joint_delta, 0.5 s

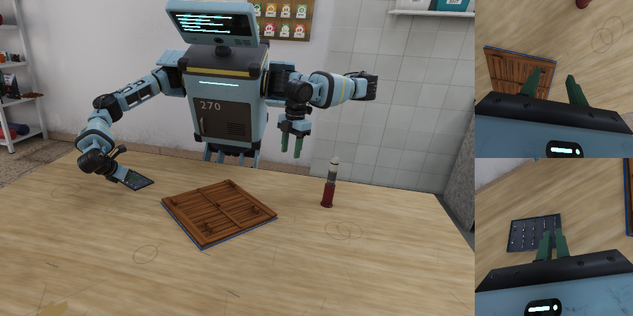R joints 90 37 -87 64 -65 107 -133, 433 -261 56, -73 26 -63, 33 94 0, 10. L joints 136 72 -106 123 -82 90 -170, 401 339 244, 1 0 -100, 65 76 0, 50. Torso joints 430. Base. Camera 1386 384 646, -89 -21 -41, -25 97 4

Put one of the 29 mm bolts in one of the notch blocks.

R489493497488491493486501 B500500500
